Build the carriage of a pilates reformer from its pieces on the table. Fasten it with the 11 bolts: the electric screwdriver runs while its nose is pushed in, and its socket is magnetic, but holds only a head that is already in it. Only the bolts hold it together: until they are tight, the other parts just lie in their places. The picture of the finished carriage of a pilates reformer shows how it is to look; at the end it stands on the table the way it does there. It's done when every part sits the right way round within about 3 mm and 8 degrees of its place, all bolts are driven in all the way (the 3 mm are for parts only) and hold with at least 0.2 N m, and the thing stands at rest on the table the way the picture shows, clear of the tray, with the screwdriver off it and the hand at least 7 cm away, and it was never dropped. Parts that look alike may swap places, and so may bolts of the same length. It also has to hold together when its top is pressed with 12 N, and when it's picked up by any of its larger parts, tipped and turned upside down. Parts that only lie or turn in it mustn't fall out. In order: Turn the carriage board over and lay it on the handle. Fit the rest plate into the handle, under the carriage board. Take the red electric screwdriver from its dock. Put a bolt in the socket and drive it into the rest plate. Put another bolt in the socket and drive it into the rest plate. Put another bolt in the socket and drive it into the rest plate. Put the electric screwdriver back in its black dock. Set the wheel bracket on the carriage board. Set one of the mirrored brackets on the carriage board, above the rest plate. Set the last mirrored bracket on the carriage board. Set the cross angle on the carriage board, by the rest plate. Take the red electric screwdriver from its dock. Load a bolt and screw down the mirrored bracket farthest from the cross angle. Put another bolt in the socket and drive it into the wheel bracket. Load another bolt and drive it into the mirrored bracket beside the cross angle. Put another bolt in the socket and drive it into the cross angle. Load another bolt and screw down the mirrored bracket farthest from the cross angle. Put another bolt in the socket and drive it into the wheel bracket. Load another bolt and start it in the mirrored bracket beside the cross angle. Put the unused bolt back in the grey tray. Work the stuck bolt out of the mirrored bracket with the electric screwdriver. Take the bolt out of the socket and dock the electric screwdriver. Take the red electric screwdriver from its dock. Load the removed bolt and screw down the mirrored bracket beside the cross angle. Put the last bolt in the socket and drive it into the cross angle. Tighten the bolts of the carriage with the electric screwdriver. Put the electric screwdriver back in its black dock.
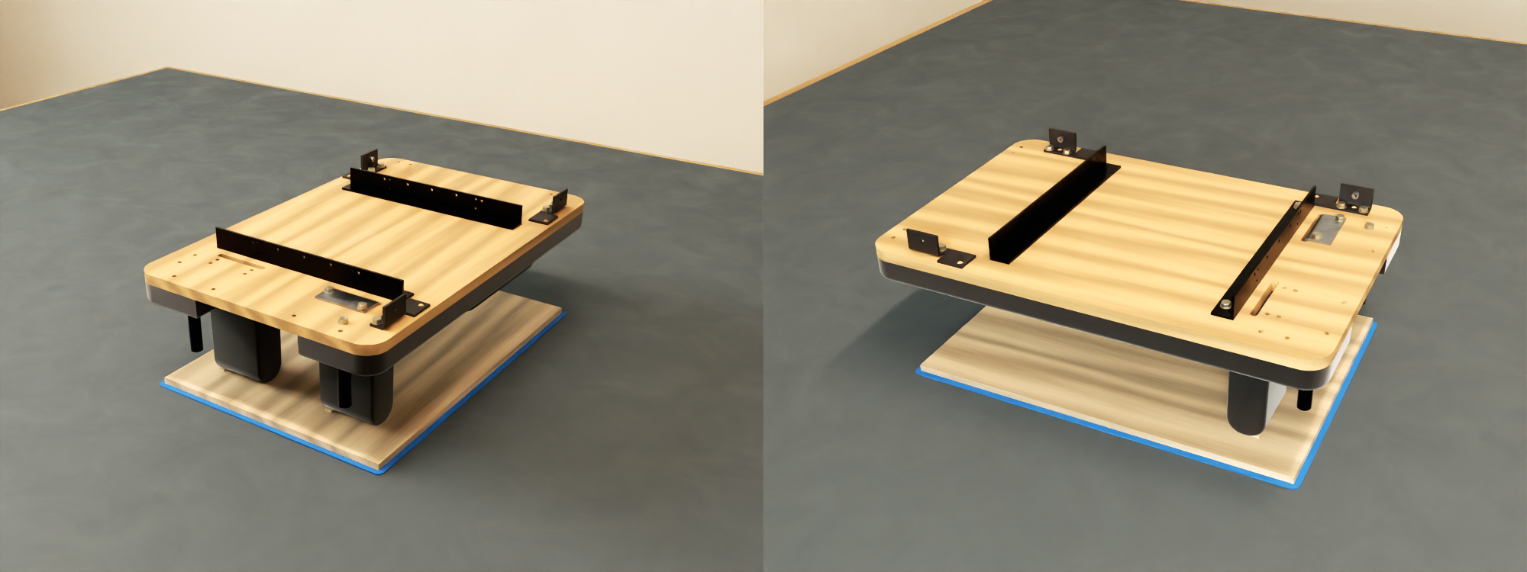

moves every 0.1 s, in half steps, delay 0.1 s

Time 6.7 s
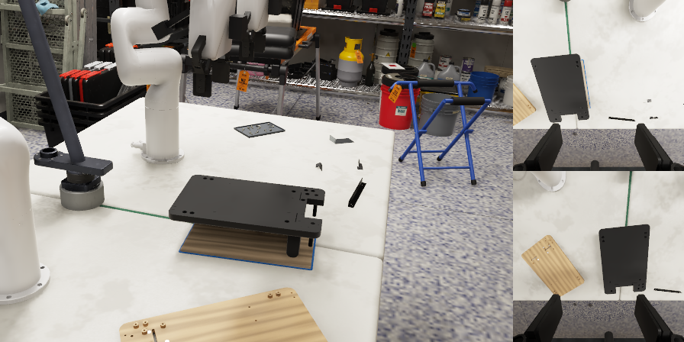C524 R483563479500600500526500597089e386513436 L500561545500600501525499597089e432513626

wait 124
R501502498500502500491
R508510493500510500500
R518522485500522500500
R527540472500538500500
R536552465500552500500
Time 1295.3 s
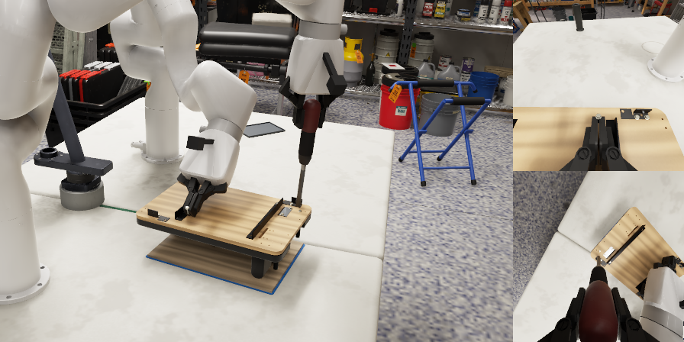C524 R528581498497600498406496467033e432521457 L474623480470563428407499538002e433519578

hold
hold
hold
hold
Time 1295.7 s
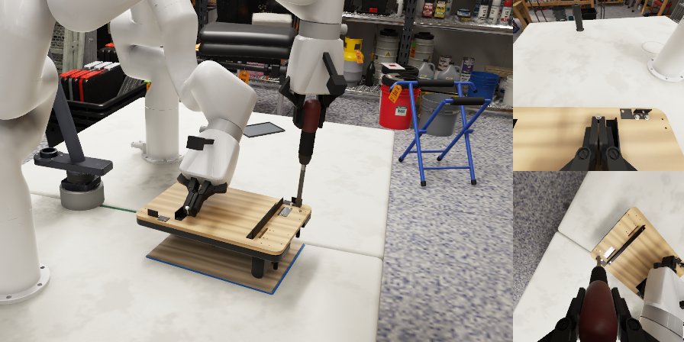C524 R528581498497600498406496467034e432521457 L474623480470563428407499538002e433519578

hold
hold
hold
hold
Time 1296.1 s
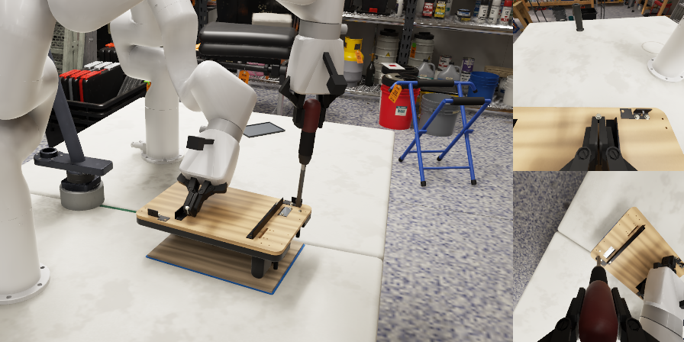C524 R528581498497600498406496467034e432521457 L474623480470563428407499538002e433519578

hold
hold
hold
hold
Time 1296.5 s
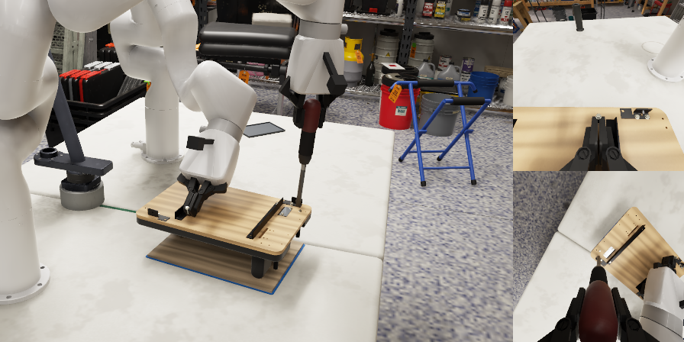C524 R528581498497600498406496467034e432521457 L474623480470563428407499538002e433519578

hold
hold
hold
hold
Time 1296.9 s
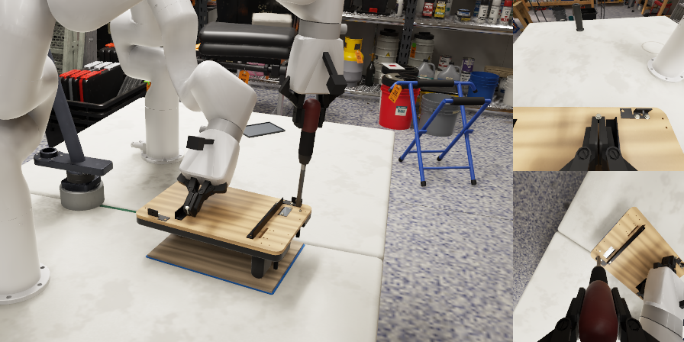C524 R528581498497600498406496467034e432521457 L474623480470563428407499538002e433519578

hold
hold
hold
hold
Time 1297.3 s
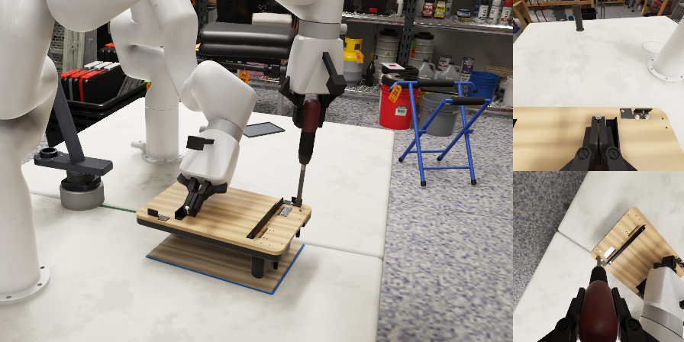C524 R528581498497600498406496467034e432521457 L474623480470563428407499538002e433519578

hold
hold
hold
hold
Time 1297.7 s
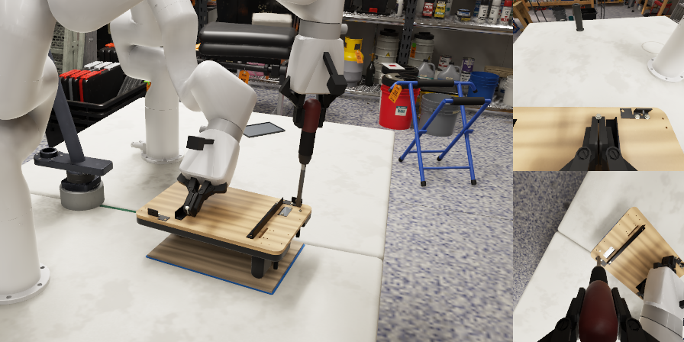C524 R528581498497600498406496467034e432521457 L474623480470563428407499538002e433519578

hold
hold
hold
hold
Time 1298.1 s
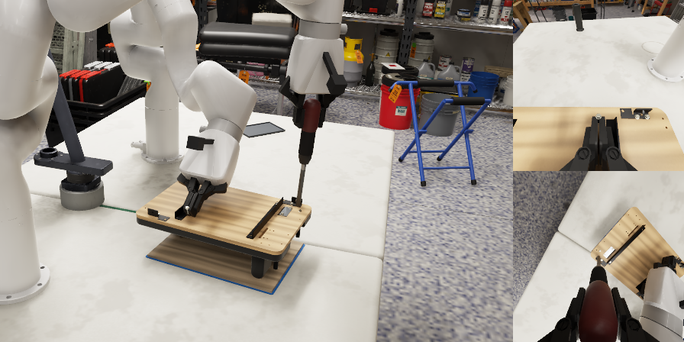C524 R528581498497600498406496467034e432521457 L474623480470563428407499538002e433519578

hold
hold
hold
hold
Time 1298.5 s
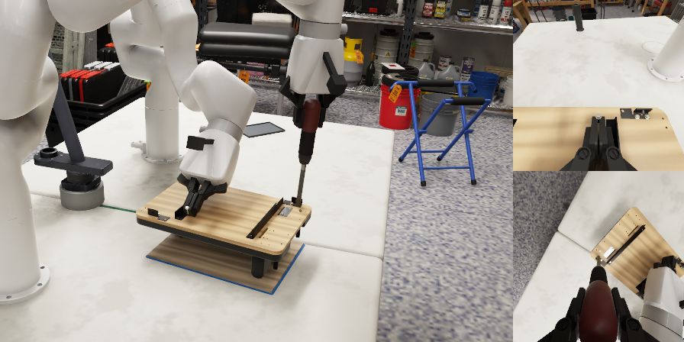C524 R528581498497600498406496467034e432521457 L474623480470563428407499538002e433519578

hold
hold
hold
hold
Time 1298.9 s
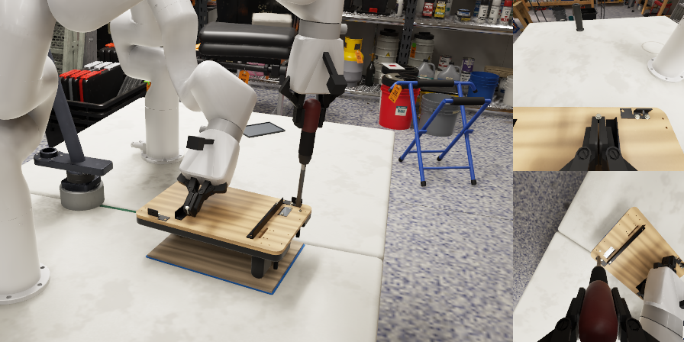C524 R528581498497600498406496467034e432521457 L474623480470563428407499538002e433519578

hold
hold
hold
hold
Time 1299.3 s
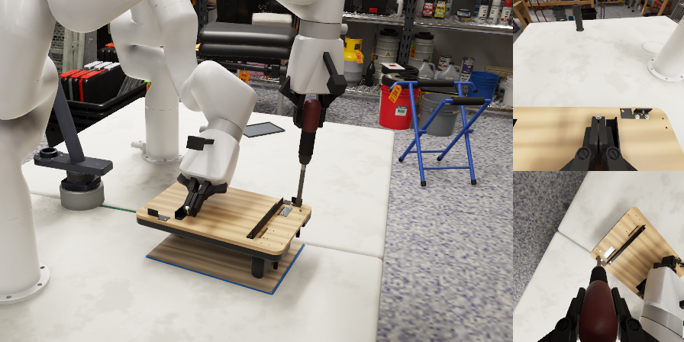C524 R528581498497600498406496467034e432521457 L474623480470563428407499538002e433519578

hold
hold
hold
hold
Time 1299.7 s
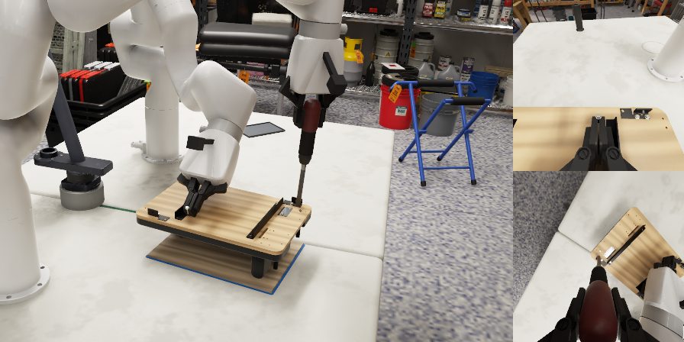C524 R528581498497600498406497467034e432521457 L474623480470563428407499538002e433519578

hold
hold
hold
hold
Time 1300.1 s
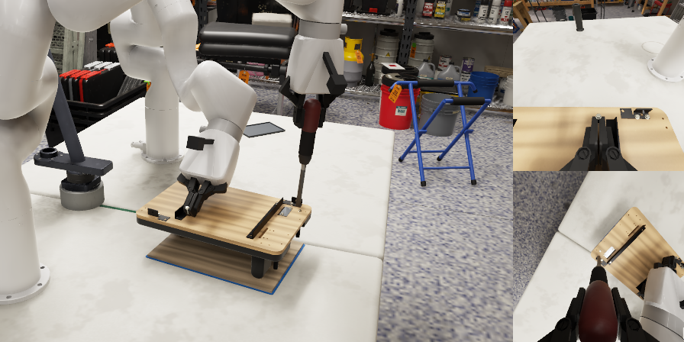C524 R528581498497600498406497467034e432521457 L474623480470563428407499538002e433519578

hold
hold
hold
hold
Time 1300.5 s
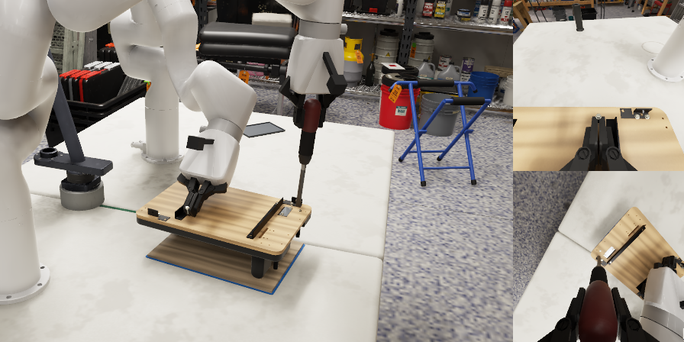C524 R528581498497600498406497467034e432521457 L474623480470563428407499538002e433519578

hold
hold
hold
hold
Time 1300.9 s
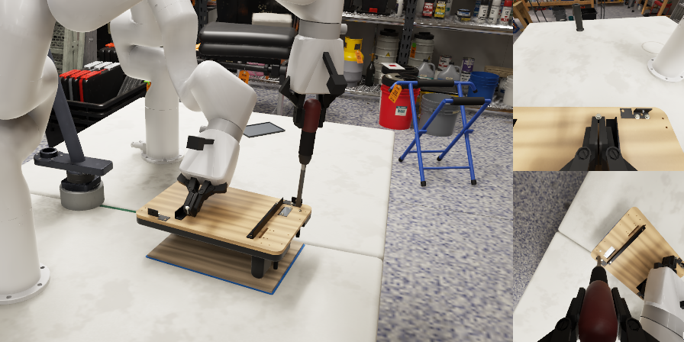C524 R528581498497600498406497467034e432521457 L474623480470563428407499538002e433519578

hold
hold
hold
hold
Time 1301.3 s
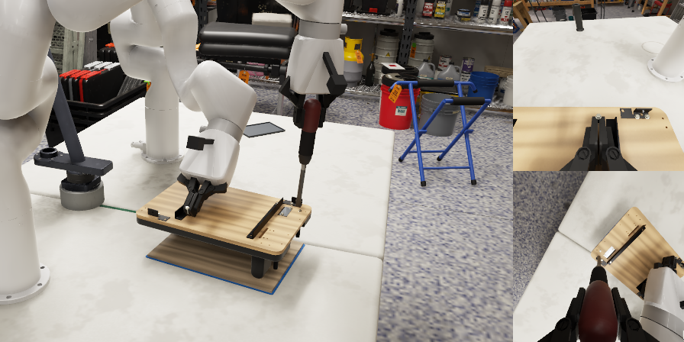C524 R528581498497600498406497467034e432521457 L474623480470563428407499538002e433519578

hold
hold
hold
R498502499
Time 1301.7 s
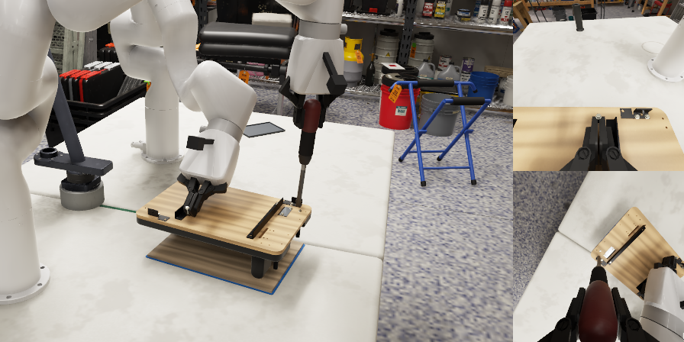C524 R528581498497600498406497467034e432521457 L474623480470563428407499538002e433519578

R498502499
hold
hold
hold
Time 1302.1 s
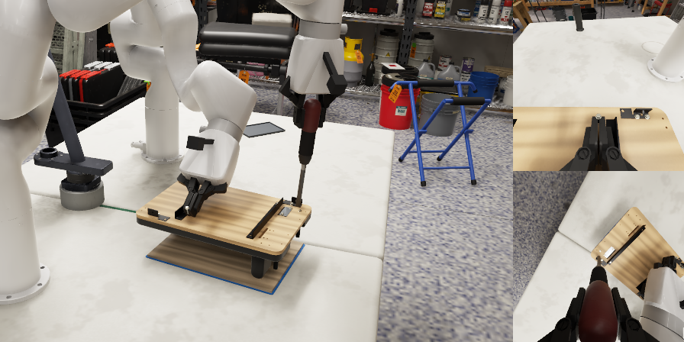C524 R528581498497600498406497467034e432521457 L474623480470563428407499538002e433519578

hold
hold
hold
hold
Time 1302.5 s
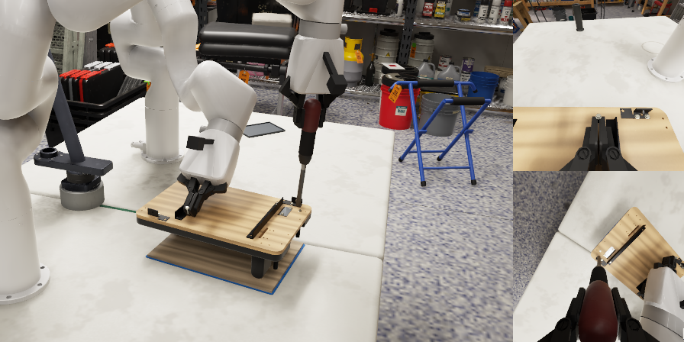C524 R528581498497600498406497467034e432521457 L474623480470563428407499538002e433519578

hold
hold
hold
hold
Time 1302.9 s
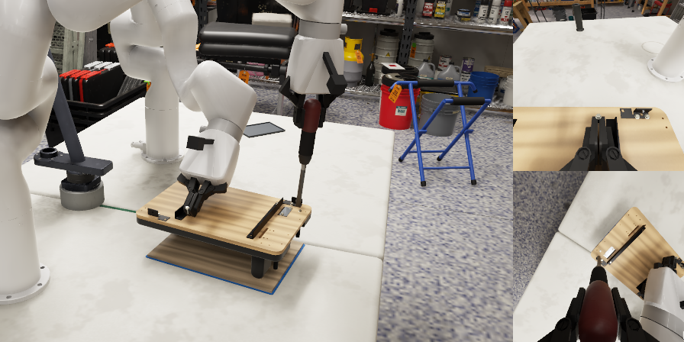C524 R528581498497600498406497467034e432521457 L474623480470563428407499538002e433519578

hold
hold
hold
hold
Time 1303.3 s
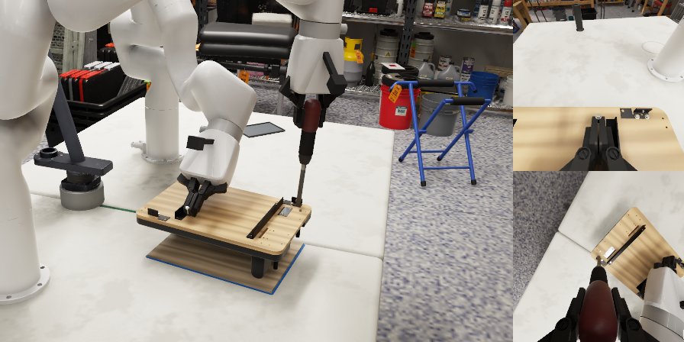C524 R528581498497600498406497467034e432521457 L474623480470563428407499538002e433519578

hold
hold
hold
hold
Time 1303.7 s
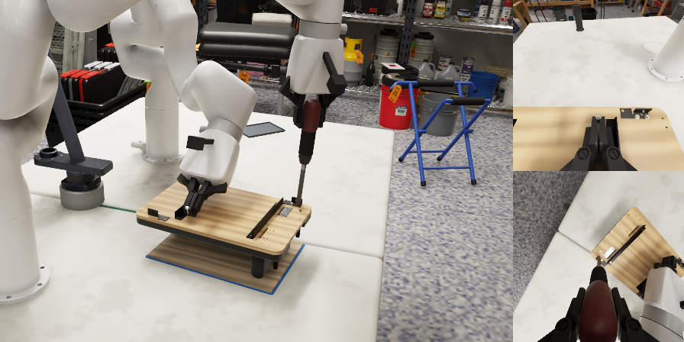C524 R528581498497600498406497467034e432521457 L474623480470563428407499538002e433519578

hold
hold
hold
hold
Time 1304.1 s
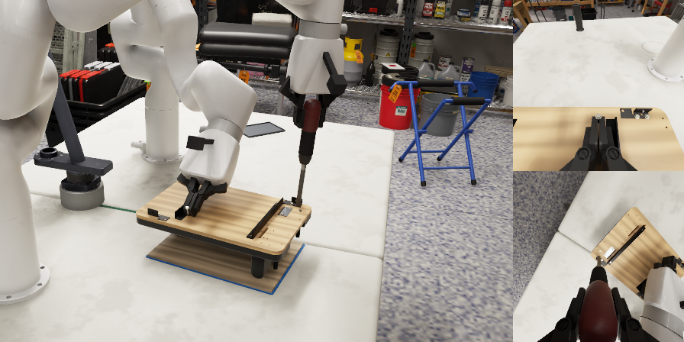C524 R528581498497600498406497467034e432521457 L474623480470563428407499538002e433519578

hold
hold
hold
hold
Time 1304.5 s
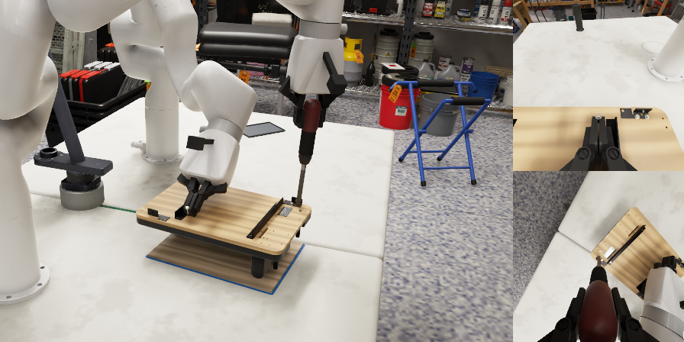C524 R528581498497600498406497467034e432521457 L474623480470563428407499538002e433519578

hold
hold
hold
hold
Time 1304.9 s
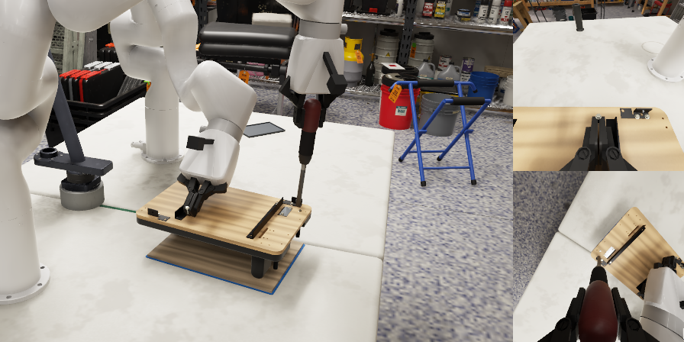C524 R528581498497600498406497467034e432521457 L474623480470563428407499538002e433519578

hold
hold
hold
hold
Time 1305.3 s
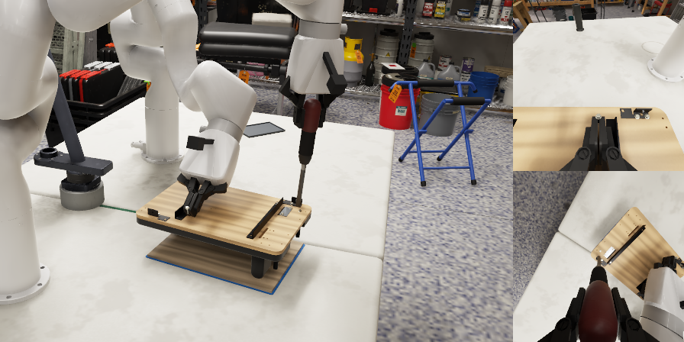C524 R528581498497600498406497467034e432521457 L474623480470563428407499538002e433519578

hold
hold
hold
hold
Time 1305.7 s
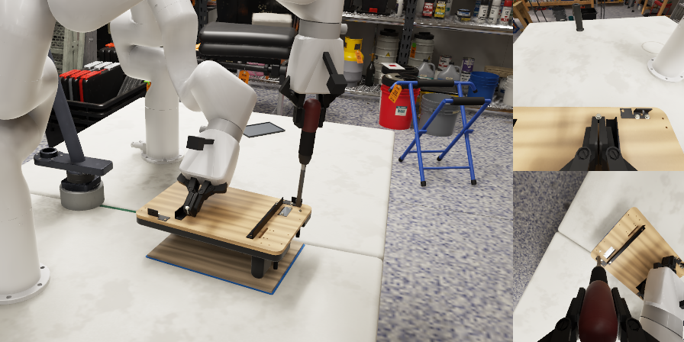C524 R528581498497600498406496467034e432521457 L474623480470563428407499538002e433519578

hold
hold
hold
hold
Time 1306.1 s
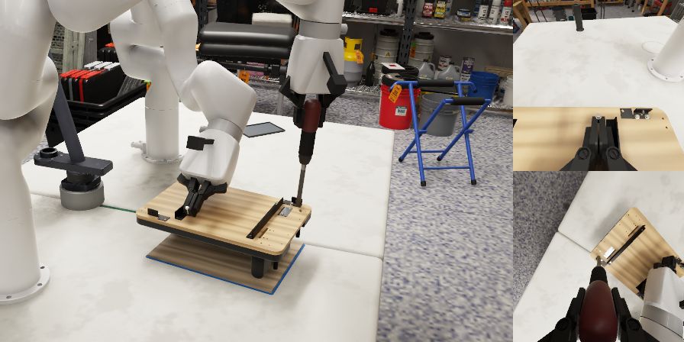C524 R528581498497600498406497467034e432521457 L474623480470563428407499538002e433519578

hold
hold
hold
hold
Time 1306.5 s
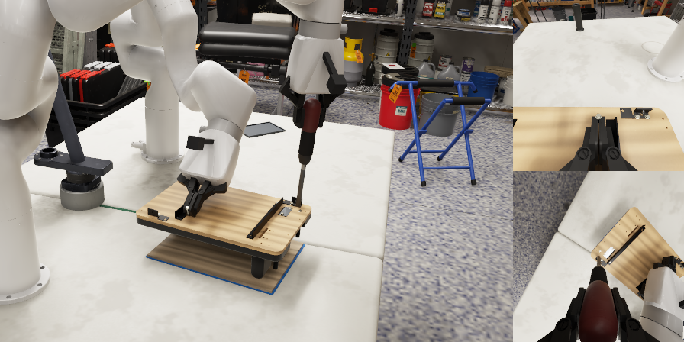C524 R528581498497600498406496467034e432521457 L474623480470563428407499538002e433519578

hold
hold
hold
hold
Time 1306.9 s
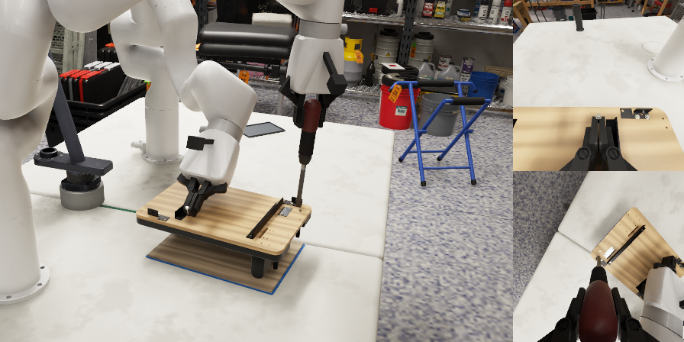C524 R528581498497600498406496467034e432521457 L474623480470563428407499538002e433519578

hold
hold
hold
hold
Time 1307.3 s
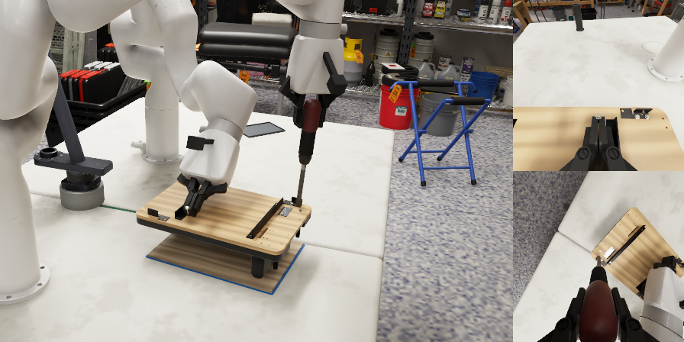C524 R528581498497600498406496467034e432521457 L474623480470563428407499538002e433519578

hold
hold
hold
hold
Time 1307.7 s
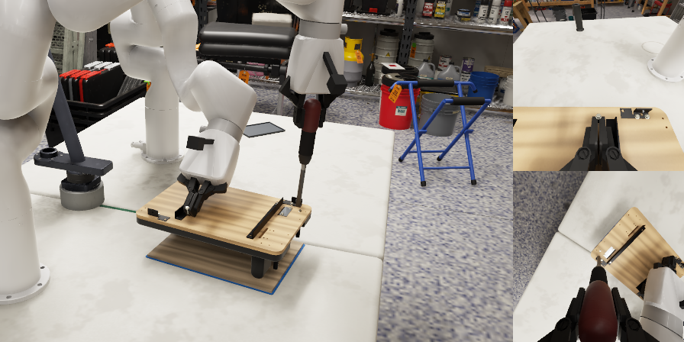C524 R528581498497600498406497467034e432521457 L474623480470563428407499538002e433519578

hold
hold
hold
hold
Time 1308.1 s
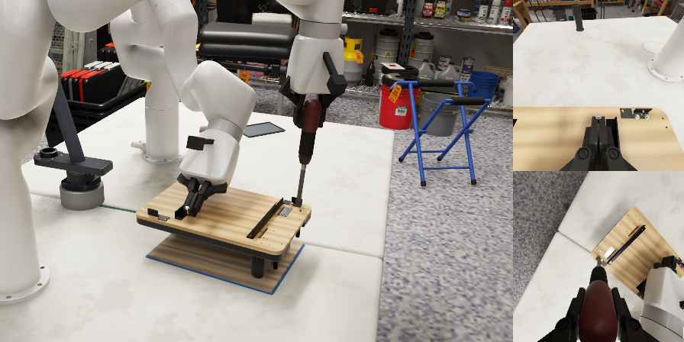C524 R528581498497600498406497467034e432521457 L474623480470563428407499538002e433519578

hold
hold
hold
hold
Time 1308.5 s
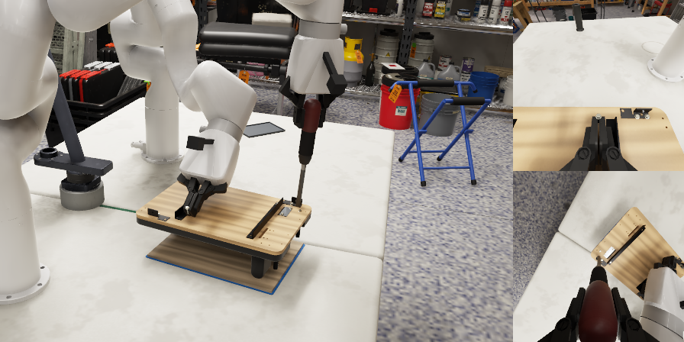C524 R528581498497600498406497467034e432521457 L474623480470563428407499538002e433519578

hold
hold
hold
hold
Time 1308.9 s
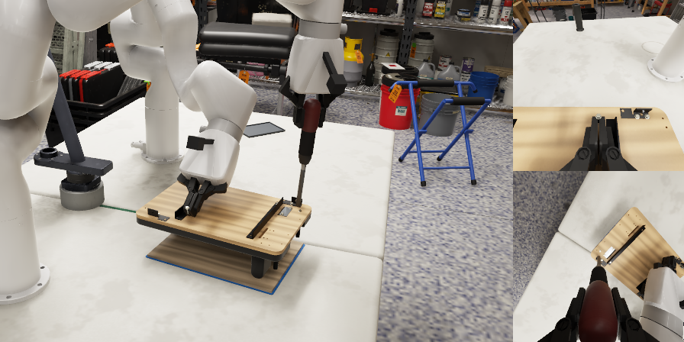C524 R528581498497600498406497467034e432521457 L474623480470563428407499538002e433519578

hold
hold
hold
hold
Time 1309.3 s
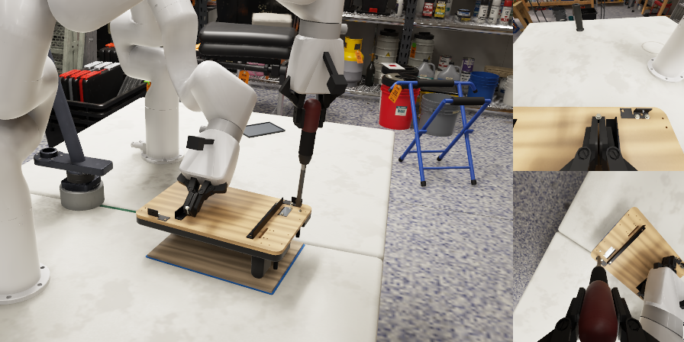C524 R528581498497600498406497467034e432521457 L474623480470563428407499538002e433519578

hold
hold
hold
hold
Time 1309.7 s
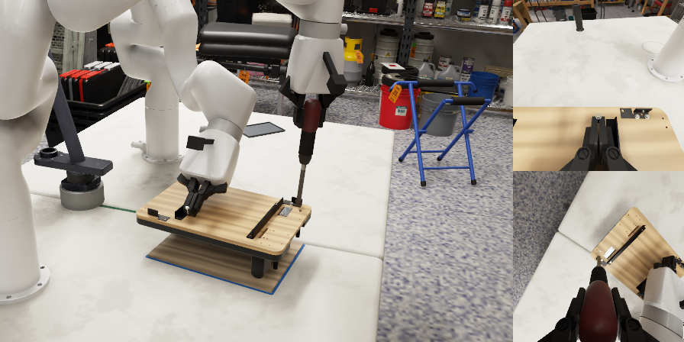C524 R528581498497600498406497467034e432521457 L474623480470563428407499538002e433519578

hold
hold
hold
hold
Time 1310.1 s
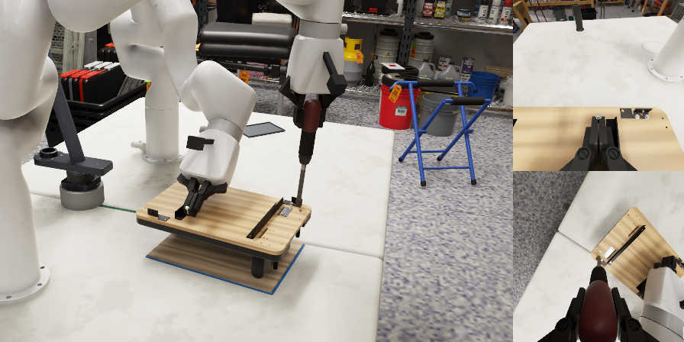C524 R528581498497600498406497467034e432521457 L474623480470563428407499538002e433519578

hold
hold
hold
hold
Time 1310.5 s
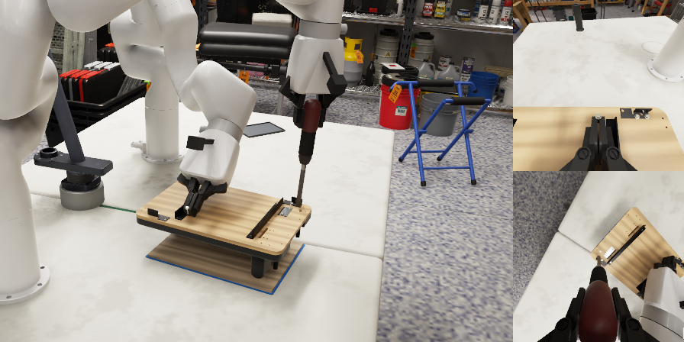C524 R528581498497600498406497467034e432521457 L474623480470563428407499538002e433519578

L500502500
L500504500
L500506500
L497506501
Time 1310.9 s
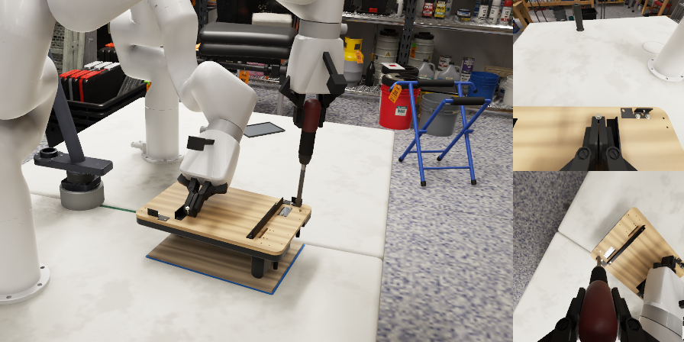C524 R528581498497600498406497467034e432521457 L474624480470562428407500538002e433519578

hold
hold
hold
hold
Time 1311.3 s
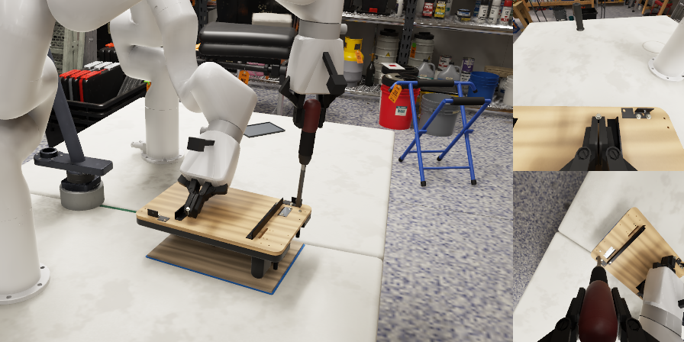C524 R528581498497600498406497467034e432521457 L474624480470562428407500538002e433519578

hold
hold
hold
hold
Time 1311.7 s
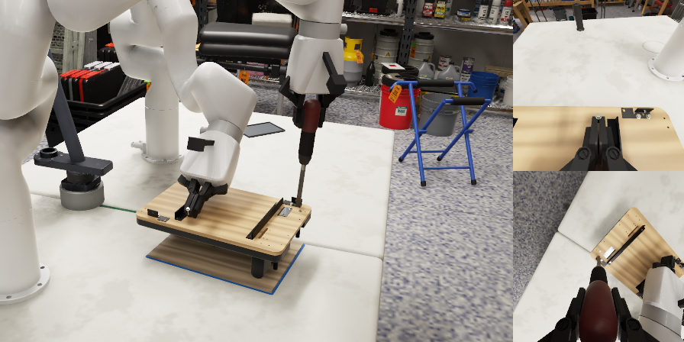C524 R528581498497600498406496467034e432521457 L474624480470563428407500538002e433519578

hold
hold
hold
hold
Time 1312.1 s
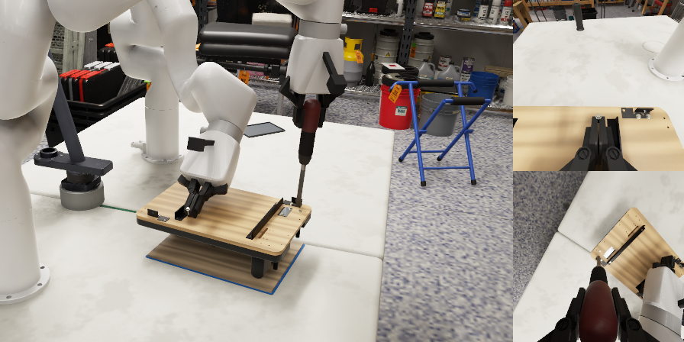C524 R528581497497600498406496467034e432521457 L474624480470563428407500538002e433519578

hold
hold
hold
hold
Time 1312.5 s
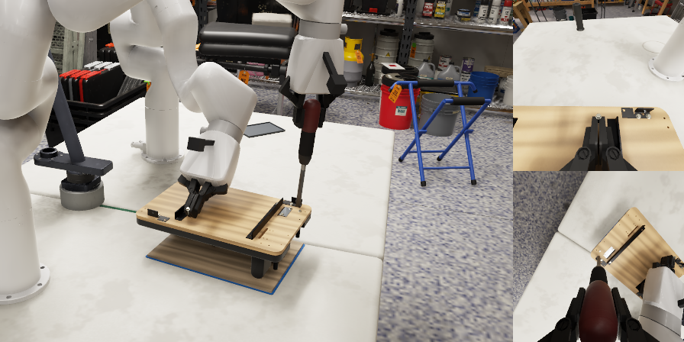C524 R528581498497600498406496467034e432521457 L474624480470562428407500538002e433519578

hold
hold
hold
hold
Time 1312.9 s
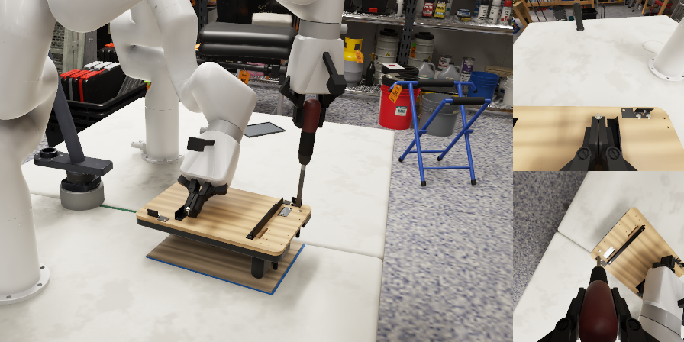C524 R528581498497600498406496467034e432521457 L474624480470562428407500538002e433519578

hold
hold
hold
hold
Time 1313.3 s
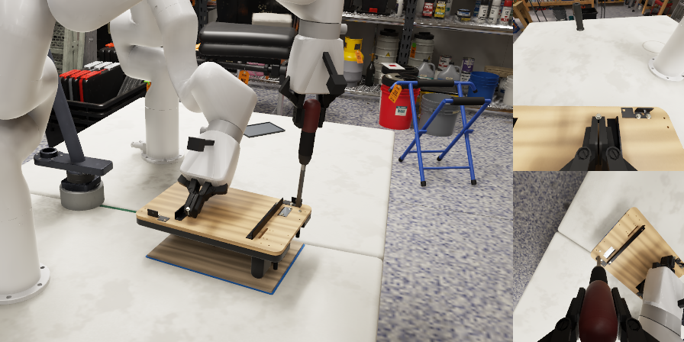C524 R528581498497600498406496467034e432521457 L474624480470563428407500538002e433519578

hold
hold
hold
hold
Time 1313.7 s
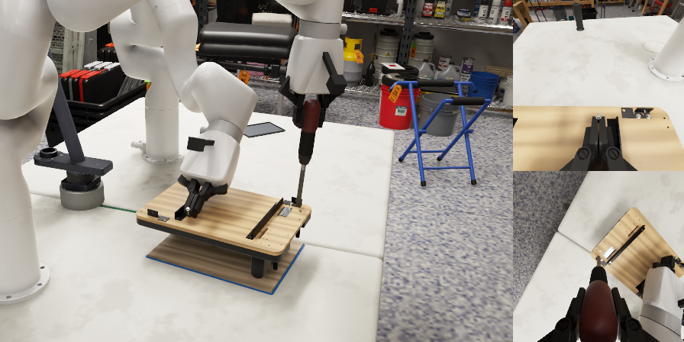C524 R528581498497600498406496467034e432521457 L474624480470563428407500538002e433519578

hold
hold
hold
hold
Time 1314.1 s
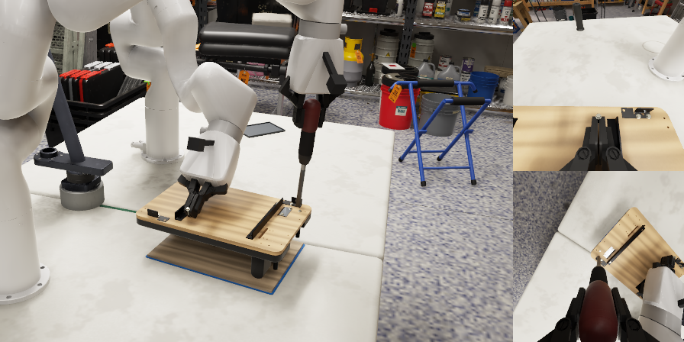C524 R528581498497600498406496467034e432521457 L474624480470562428407500538002e433519578

hold
hold
hold
hold
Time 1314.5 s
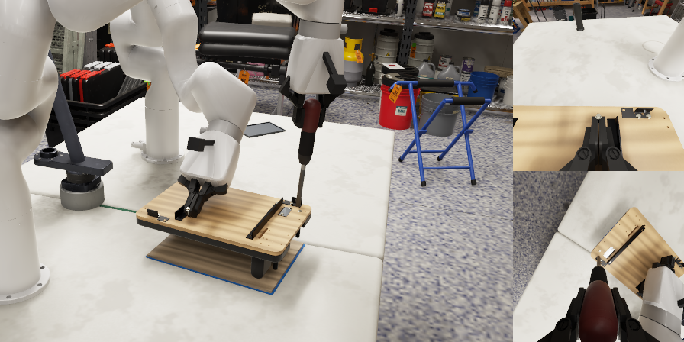C524 R528581498497600498406496467034e432521457 L474624480470562428407500538002e433519578

hold
hold
R500502500502498501500
R499502502502494501500
